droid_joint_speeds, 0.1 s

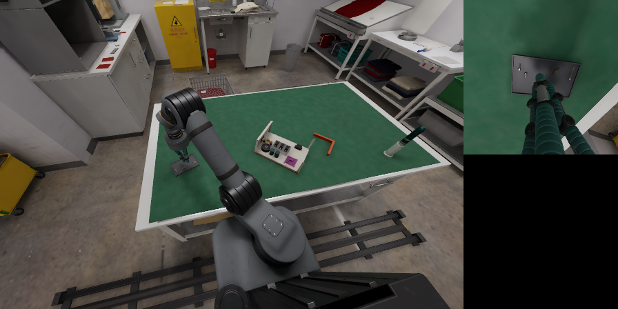R joints -34 3 44 92 -14 51 126, 547 293 69, 0 0 -100, -95 33 0, 9. Torso joints 706. Base. Camera 12 153 772, 58 -13 -80, -22 -98 0

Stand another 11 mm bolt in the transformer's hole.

[0.19, -0.26, -0.21, -0.02, -0.08, 0.25, -1.46, 0.95, 0.000, 0.000, 0.000, 0.00]
